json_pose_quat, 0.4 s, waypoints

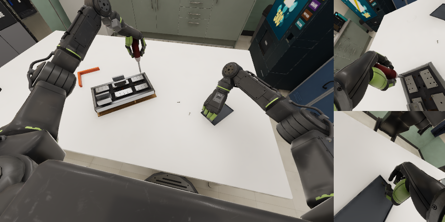R 456 -131 22, -5 2 -100, -92 38 5, 2, tips 18 34 106, 19 59 108, 6 43 75, -10 40 66, -21 39 60. L 632 275 199, -2 3 -100, -70 71 3, 26, tips 14 -23 124, 23 -63 125, 6 -65 125, -10 -43 57, -22 -41 51. Base. Head 12 56. Camera 94 16 553, 55 12 -83, 21 -98 0
{"right": {"position": [0.456, -0.131, 0.022], "rotation": [0.014, 0.555, -0.832, -0.023], "gripper": 0.002, "thumb": [0.018, 0.034, 0.106], "index": [0.019, 0.059, 0.108], "middle": [0.006, 0.043, 0.075], "ring": [-0.010, 0.040, 0.066], "little": [-0.021, 0.039, 0.060]}, "left": {"position": [0.632, 0.275, 0.199], "rotation": [0.003, 0.378, -0.926, -0.016], "gripper": 0.026, "thumb": [0.014, -0.023, 0.124], "index": [0.023, -0.063, 0.125], "middle": [0.006, -0.065, 0.125], "ring": [-0.010, -0.043, 0.057], "little": [-0.022, -0.041, 0.051]}, "base": [0.000, 0.000, 0.000], "head": [0.207, 0.971]}

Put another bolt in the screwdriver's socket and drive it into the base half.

{"right": {"position": [0.456, -0.131, 0.023], "gripper": 0.001, "middle": [0.006, 0.043, 0.074]}, "left": {"position": [0.632, 0.275, 0.196], "gripper": 0.011, "thumb": [0.016, -0.038, 0.121], "index": [0.023, -0.055, 0.122], "middle": [0.006, -0.058, 0.122], "ring": [-0.010, -0.043, 0.056], "little": [-0.021, -0.041, 0.051]}}
